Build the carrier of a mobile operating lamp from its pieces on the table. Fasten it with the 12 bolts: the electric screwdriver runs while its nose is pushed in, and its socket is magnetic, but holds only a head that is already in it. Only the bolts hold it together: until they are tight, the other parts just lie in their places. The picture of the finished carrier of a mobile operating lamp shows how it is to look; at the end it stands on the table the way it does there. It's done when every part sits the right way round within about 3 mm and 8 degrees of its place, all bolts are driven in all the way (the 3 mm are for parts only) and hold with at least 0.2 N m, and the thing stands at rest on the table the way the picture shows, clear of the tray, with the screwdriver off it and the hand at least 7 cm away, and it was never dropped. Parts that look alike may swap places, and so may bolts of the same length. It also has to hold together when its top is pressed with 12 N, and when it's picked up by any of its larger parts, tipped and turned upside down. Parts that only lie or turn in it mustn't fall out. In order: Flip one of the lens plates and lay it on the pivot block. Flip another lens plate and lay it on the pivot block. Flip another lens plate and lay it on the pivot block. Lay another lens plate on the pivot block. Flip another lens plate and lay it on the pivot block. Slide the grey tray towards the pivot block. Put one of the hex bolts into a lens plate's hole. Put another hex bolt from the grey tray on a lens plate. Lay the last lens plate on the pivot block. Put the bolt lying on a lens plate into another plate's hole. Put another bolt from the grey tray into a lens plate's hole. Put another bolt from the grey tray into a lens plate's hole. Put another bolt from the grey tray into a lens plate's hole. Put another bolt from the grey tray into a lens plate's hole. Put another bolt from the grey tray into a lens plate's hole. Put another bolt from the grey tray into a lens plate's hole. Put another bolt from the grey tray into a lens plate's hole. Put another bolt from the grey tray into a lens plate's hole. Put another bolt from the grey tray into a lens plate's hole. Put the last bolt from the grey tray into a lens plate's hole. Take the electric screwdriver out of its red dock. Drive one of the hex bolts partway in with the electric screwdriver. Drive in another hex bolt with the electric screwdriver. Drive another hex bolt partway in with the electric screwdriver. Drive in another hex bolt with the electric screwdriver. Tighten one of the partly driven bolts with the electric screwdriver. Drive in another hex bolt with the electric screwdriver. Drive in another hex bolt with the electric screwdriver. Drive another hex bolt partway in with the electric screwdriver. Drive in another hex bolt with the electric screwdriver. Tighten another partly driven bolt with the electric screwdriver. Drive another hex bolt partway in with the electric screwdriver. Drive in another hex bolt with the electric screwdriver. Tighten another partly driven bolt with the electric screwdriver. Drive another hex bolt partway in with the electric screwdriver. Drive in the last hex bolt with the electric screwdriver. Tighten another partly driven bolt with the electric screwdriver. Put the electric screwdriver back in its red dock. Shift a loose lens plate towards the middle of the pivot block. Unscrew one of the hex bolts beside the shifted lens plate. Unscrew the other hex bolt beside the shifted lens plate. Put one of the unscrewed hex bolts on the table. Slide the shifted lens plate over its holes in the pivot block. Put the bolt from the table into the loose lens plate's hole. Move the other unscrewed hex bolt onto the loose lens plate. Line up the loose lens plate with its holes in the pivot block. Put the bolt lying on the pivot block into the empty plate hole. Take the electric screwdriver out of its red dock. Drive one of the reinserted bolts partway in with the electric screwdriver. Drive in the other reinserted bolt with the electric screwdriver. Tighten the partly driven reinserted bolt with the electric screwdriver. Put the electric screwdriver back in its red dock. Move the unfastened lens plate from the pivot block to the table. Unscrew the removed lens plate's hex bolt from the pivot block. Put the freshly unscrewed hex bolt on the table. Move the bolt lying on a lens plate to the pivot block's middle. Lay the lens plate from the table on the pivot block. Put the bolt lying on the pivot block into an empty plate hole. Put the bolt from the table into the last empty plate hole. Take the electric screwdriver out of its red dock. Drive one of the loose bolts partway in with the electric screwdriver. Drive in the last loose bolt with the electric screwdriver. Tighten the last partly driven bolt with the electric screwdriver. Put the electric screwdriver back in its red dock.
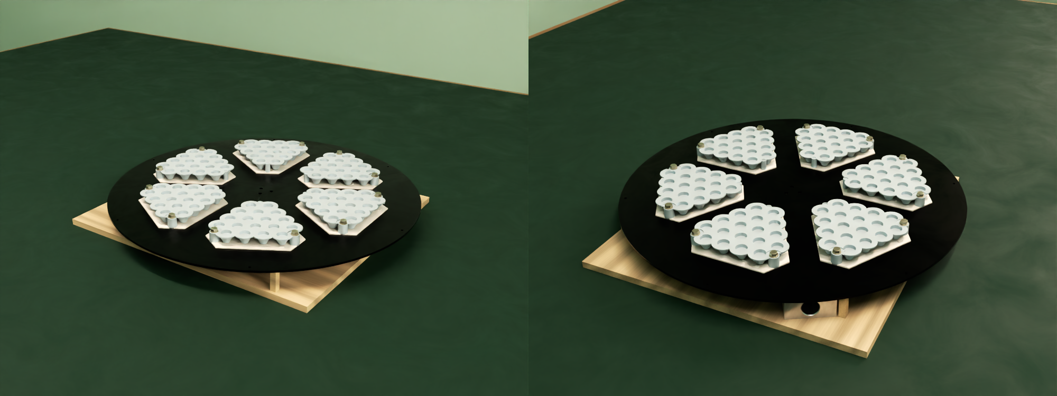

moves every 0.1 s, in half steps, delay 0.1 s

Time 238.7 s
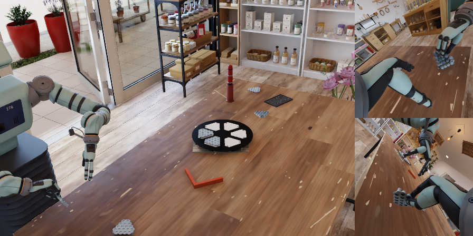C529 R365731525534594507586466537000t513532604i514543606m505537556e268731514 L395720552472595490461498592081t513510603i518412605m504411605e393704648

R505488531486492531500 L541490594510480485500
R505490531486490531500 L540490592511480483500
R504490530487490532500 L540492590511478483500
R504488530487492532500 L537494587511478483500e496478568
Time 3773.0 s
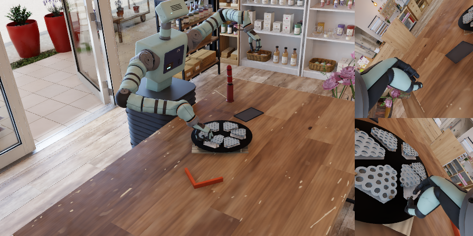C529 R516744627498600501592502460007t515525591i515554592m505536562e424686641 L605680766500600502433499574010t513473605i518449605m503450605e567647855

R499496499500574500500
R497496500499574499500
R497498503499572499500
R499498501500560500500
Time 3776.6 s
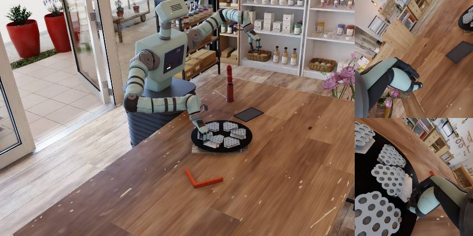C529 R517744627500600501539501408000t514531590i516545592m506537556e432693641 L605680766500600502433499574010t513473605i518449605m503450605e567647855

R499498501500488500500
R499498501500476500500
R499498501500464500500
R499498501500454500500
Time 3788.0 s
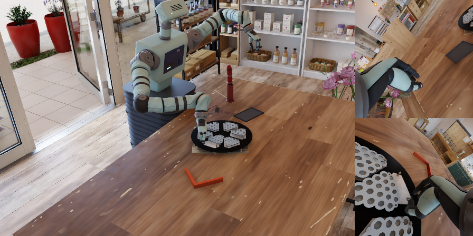C529 R517744626500600502484502401007t514525590i515554592m506536562e445695641 L605680766500600502433499574010t513473605i518449605m503450605e567647855

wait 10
Rt500503500i500497500
Rt500504500i500495500
R501496501
Ri500495500
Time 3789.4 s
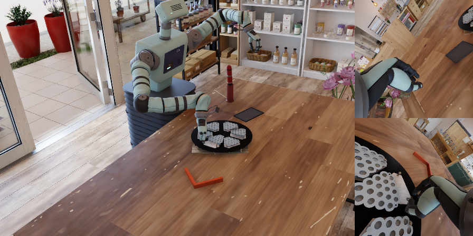C529 R518744626500600502484502401003t514528590i515551592m506536562e445695641 L605680766500600502433499574010t513473605i518449605m503450605e567647855

R499498501t500502500i500495500
Rt500502500i500495500
Rt500503500i501495499
Rt500504500i500499500
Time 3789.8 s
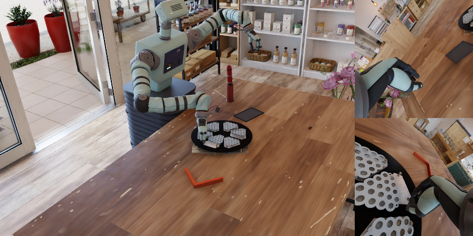C529 R518744626500600502484502401000t514530591i516546592m506536562e445695641 L605680766500600502433499574010t513473605i518449605m503450605e567647855

Rt500504500
R500498503t500500499i500498499
R500500503t501502498i501495498m500500499
Ri501495497m500500497
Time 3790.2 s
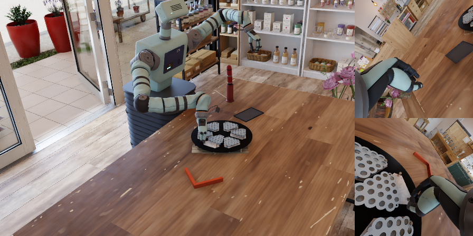C529 R518744626500600501484502401000t514532591i515546592m506536562e445695641 L605680766500600502433499574010t513473605i518449605m503450605e567647855

R499500501500498500500
R499498501500488500500m500500497
R499498501500476500500i501496498m500500497
R497498503500462500500
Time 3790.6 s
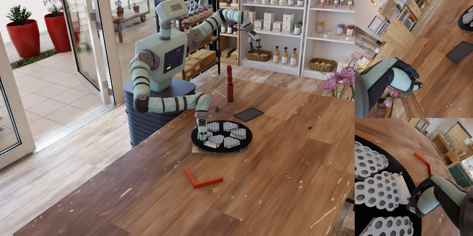C529 R518744626500600502491502400000t515531590i516545592m506536559e443695641 L605680766500600502433499574010t513473605i518449605m503450605e567647855

R499498504501454499500m500500497
R500498503501450499500
R499498501499448499500m500501498
R497498500499450499500t500502499
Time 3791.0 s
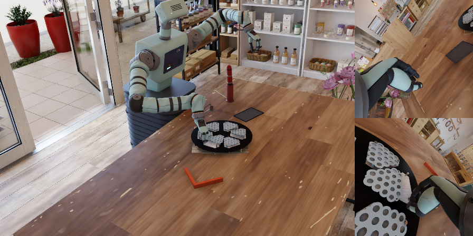C529 R518744627500600502526502404000t515533590i516543591m506537555e435693641 L606680766500600502433499574010t513473605i518449605m503450605e567647855

R496498501500450500500i500497499
R497498500500448500500
R496498499501448499500
R496496499501450499500t500502499
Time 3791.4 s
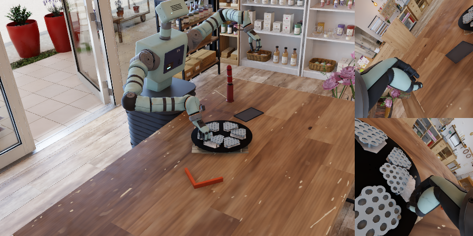C529 R518745627499600501562502421000t515533589i516542591m506537555e428690641 L606680767500600502433499574010t513473605i518449605m503450605e567647855

R496496499500450500500
R497496497500450500500
R497496497501450499500
R497494497501450499500
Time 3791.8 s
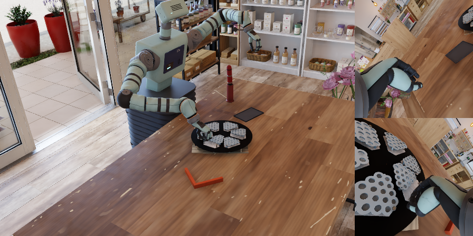C529 R517744628498600501587502451000t515533589i516542591m506537555e425686640 L605680766500600502433499574010t513473605i518449605m503450605e567647855

R497496497500450500500
R497496497500450500500
R497498497501450499500
R497498497501448499500
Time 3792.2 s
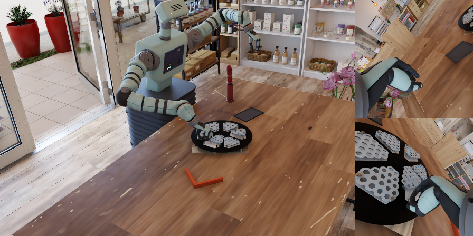C529 R516744627498600500599502487000t515533589i516542591m506537555e425685640 L605680766500600502433499574010t513473605i518449605m503450605e567647855

R500498497500448500500
R500498497500450500500i500498499
R499496499500450500500
R499496499500448500500
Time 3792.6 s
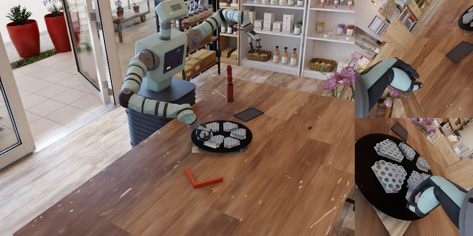C529 R516744627498600500597502526000t516533589i516542591m506537555e429688640 L605680766500600502433499574010t513473605i518449605m503450605e567647855

R499496499500448500500
R499498499500450500500
R499496499500452500500
R499496499501460501500
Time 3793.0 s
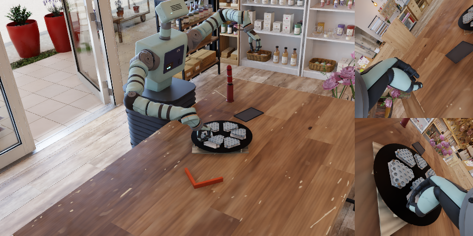C529 R516744626499600499579501561000t516533589i516542591m506537555e436691640 L605680766500600502433499574010t513473605i518449605m503450605e567647855

R500498500501472501500t499503500
R500498500500486500500
hold
R499498499t499502499i501497498
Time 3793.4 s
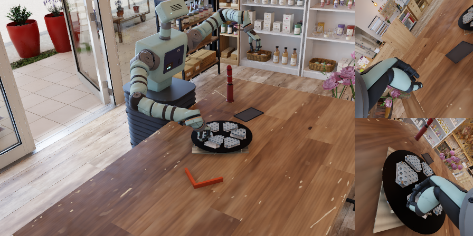C529 R516744626500600499567501574000t516534590i516542591m506537555e440692640 L605680766500600502433499574010t513473605i518449605m503450605e567647855

hold
hold
hold
hold
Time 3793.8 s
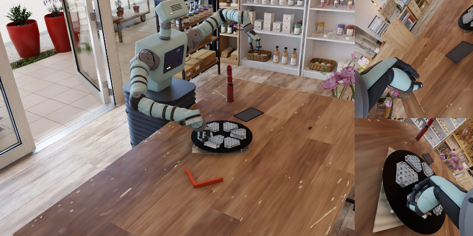C529 R516744626499600499567501574000t517534589i517542591m506537555e440691640 L605680766500600502433499574010t513473605i518449605m503450605e567647855

hold
R496498499
hold
hold
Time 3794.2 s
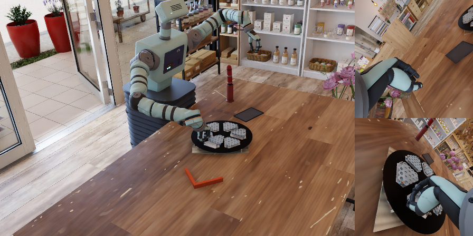C529 R515744626499600499567501574000t516534589i517542591m506537555e440691640 L605680766500600502433499574010t513473605i518449605m503450605e567647855

hold
hold
hold
hold
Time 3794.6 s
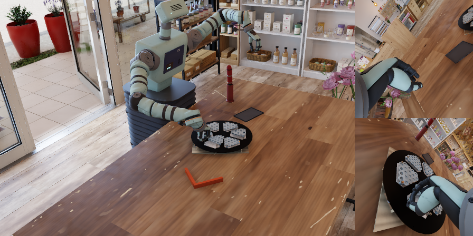C529 R515744626499600499567501574000t516534589i517542591m506537555e440691640 L605680766500600502433499574010t513473605i518449605m503450605e567647855

hold
hold
hold
hold
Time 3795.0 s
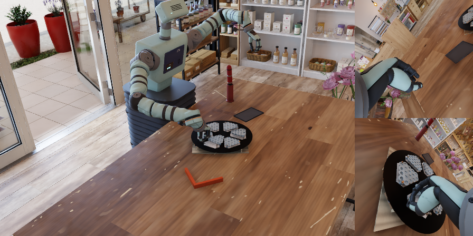C529 R515744626499600499567501574000t516534589i517542591m506537555e440691640 L605680766500600502433499574010t513473605i518449605m503450605e567647855

hold
hold
hold
hold
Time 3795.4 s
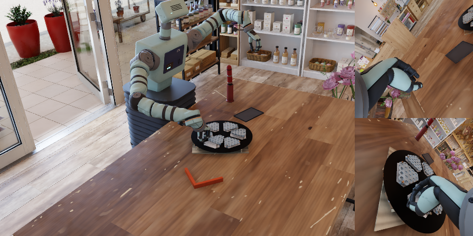C529 R515744626499600499568501574000t516534589i517541591m506537555e440691640 L605680766500600502433499574010t513473605i518449605m503450605e567647855

Rt499500500i500500499m500500501
R501498501t499495501i499506501m500499504
R503498503t498491501i498511501m500499507
Rt498491501i498512501
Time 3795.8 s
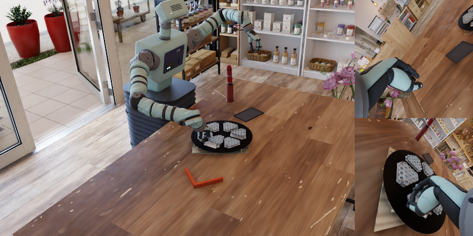C529 R516744626499600499568501574000t516531590i516546591m506536558e440692640 L605680766500600502433499574010t513473605i518449605m503450605e567647855

Rt498492501m500500504
Rt499496501i499503500
Rt500499500
hold
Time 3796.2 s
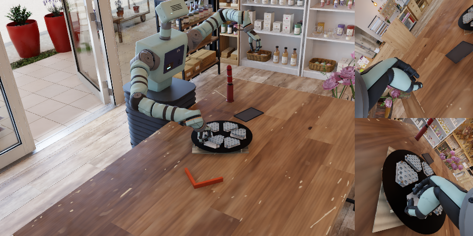C529 R516745626499600499568501574008t514524591i515554592m506536562e440692640 L605680766500600502433499574010t513473605i518449605m503450605e567647855

hold
hold
hold
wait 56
R499496501499502501500t500499500i500501500
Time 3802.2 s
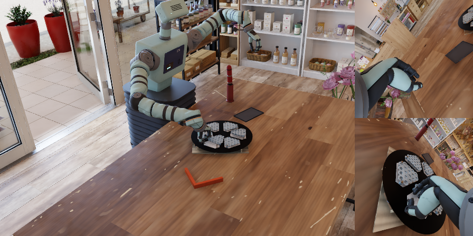C529 R516745626499600499568501574008t514525590i515554592m506536562e440692640 L605680766500600502433499574010t513473605i518449605m503450605e567647855

R499496501499516501500
R497498500500532500500
R497498500501552499500
R497496500500568500500e453480498
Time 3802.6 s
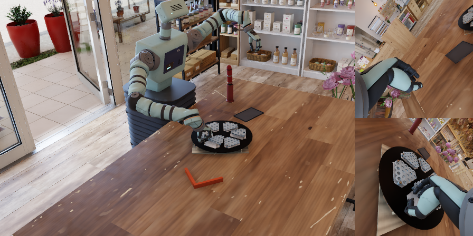C529 R516745626498600499583502555009t514524590i515555592m506536562e435691640 L605680766500600502433499574010t513473605i518449605m503450605e567647855

R497494500499572499500
R497496500499574499500
R499496499501574499500
R500496500501572499500
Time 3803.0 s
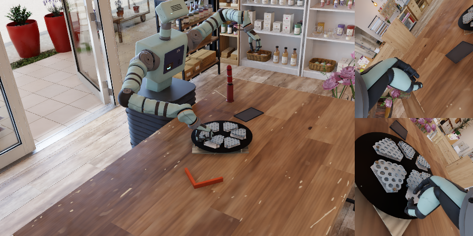C529 R516744626498600500600502501009t514524590i515555592m506536562e426684640 L605680766500600502433499574010t513473605i518449605m503450605e567647855

R499496501499574499500
R499496501499574499500
R497496500500574500500
R499496499500576500500
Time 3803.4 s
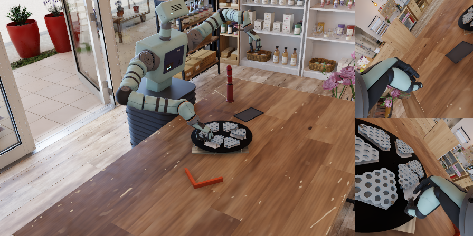C529 R517744627498600502585502448009t514524590i515555592m506536562e425683640 L605680766500600502433499574010t513473605i518449605m503450605e567647855

R499496499499576499500
R497496500497572500500
R499496501499558501500
R499496501500542500500
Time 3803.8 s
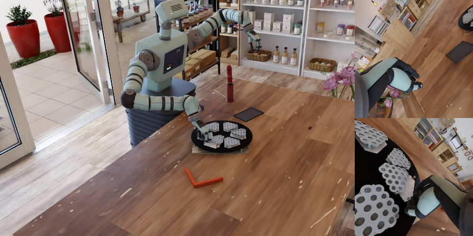C529 R517744626500600502548501412009t514524590i515555592m506536562e431688640 L605680766500600502433499574010t513473605i518449605m503450605e567647855

R499496501500522500500
hold
R497498500499502501500
hold
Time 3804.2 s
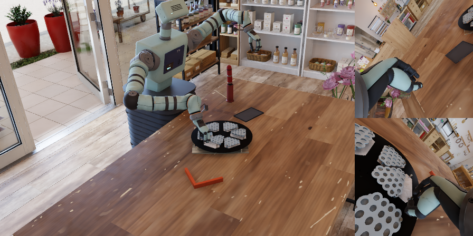C529 R518744626500600501539501408009t514524590i515555592m506536562e433689640 L605680766500600502433499574010t513473605i518449605m503450605e567647855

R499498501
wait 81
Rt500501500i500499500
R497496500500506500500t500502500i500498499
R497496500500512500500t500503499i500496499m500500497
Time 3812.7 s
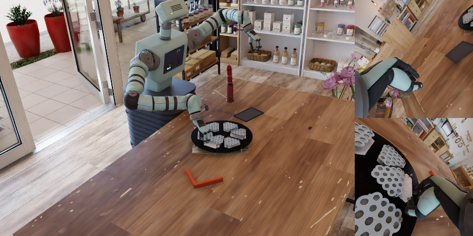C529 R518744626500600501538501407008t514524590i515554592m506536562e434689640 L605680766500600502433499574010t513473605i518449605m503450605e567647855

R497498500500520500500t500500501i500499500m499500500
R497498500500528500500i500501501
R499498501500530500500t500499501m500500502
R500498503500530500500
